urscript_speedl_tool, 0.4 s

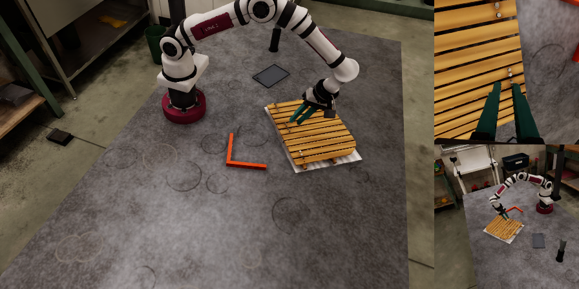R 274 668 620, -30 94 13, -95 -31 6, 18. Camera 745, 0 79 61, 100 0 0

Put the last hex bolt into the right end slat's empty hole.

speedl(in_tool([-0.194, 0.060, 0.035, -0.24, 0.86, -0.17]), a=5)
rq_move(178)
